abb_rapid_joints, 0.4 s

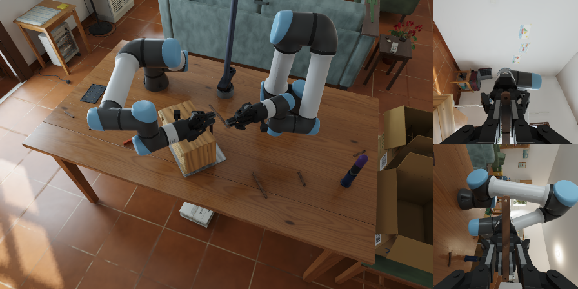R joints 20 49 38 6 32 -82, 514 101 345, -78 62 -8, -6 6 100, 26. L joints -12 13 145 257 39 -83, 493 184 338, 77 -64 9, -7 7 100, 11. Camera 1204 376 1169, -57 -20 -80, -34 94 0
T_ROB_R: MoveAbsJ [19.6,49.0,37.9,6.1,31.8,-81.9], vmax, fine, tool0;
T_ROB_R: g_MoveTo 26.1;
T_ROB_L: MoveAbsJ [-12.2,12.5,145.3,256.6,38.9,-82.8], vmax, fine, tool0;
T_ROB_L: g_MoveTo 10.9;

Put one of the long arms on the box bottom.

T_ROB_R: MoveAbsJ [20.8,48.5,39.1,7.0,31.4,-80.9], vmax, fine, tool0;
T_ROB_L: g_MoveTo 0.0;
